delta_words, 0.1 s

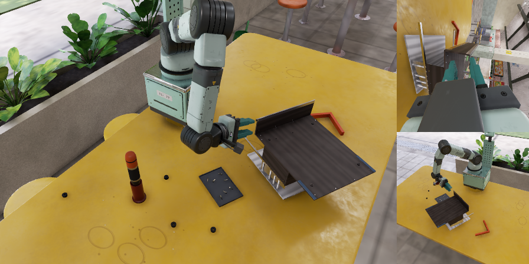R 167 707 787, 77 30 56, 10 -93 35, 30. Camera 911, 0 68 73, 100 0 0

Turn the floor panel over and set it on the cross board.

R down 22 near 4 tipaway 8 cw 5 tipright 3
